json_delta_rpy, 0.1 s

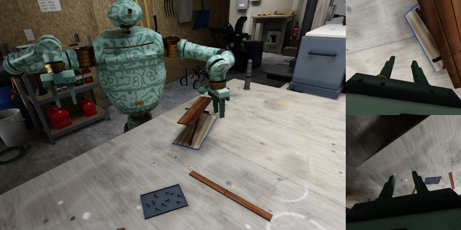R 459 -298 283, 25 3 -97, -18 98 -1, 46. L 551 316 157, 5 6 -100, -100 -1 -5, 45. Base. Camera 1272 -78 601, -85 21 -48, 28 96 -6

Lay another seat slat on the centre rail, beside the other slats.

{"left": {"position": {"x": 11.3, "y": 11.9, "z": -3.0}, "rotation": {"roll": 1.1, "pitch": -1.5, "yaw": -7.2}}}
